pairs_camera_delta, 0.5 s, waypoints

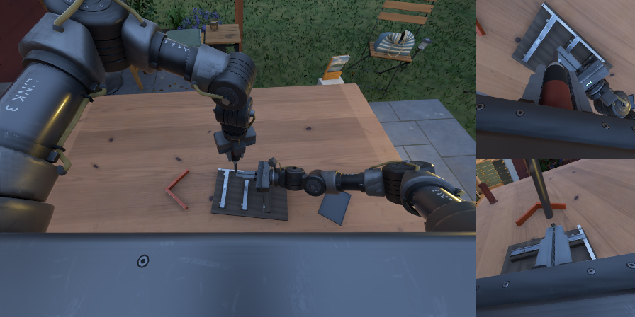R 6 66 730, -97 -4 26, 17 -85 49, 2. L -9 -10 603, -1 49 87, 94 -30 17, 31. Base. Head 0 60. Camera 763, 0 -50 -87

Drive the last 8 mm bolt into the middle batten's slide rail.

R: position x=-7 y=+0 z=+3 rotation rx=+0.0 ry=+0.2 rz=+0.0 grip=-2 | L: position x=-1 y=-1 z=+0 rotation rx=+0.1 ry=+0.0 rz=-0.1 grip=-21 | base forward=+0 left=+0 turn_left=+0.0 | head pan=+0.1 tilt=-0.1
